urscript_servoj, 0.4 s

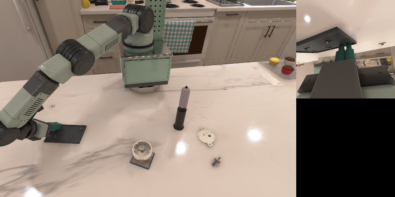R joints 44 94 -22 32 7 101 -22, 283 -442 21, -63 38 -68, -51 -86 0, 6. Camera 847 -150 596, -76 16 -63, 19 98 2
servoj([0.7651, 1.6372, -0.3755, 0.5519, 0.1146, 1.7547, -0.3882])
rq_move(239)

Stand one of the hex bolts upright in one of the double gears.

servoj([0.7386, 1.4927, -0.3889, 0.7862, 0.1165, 1.6075, -0.3783])
rq_move(255)
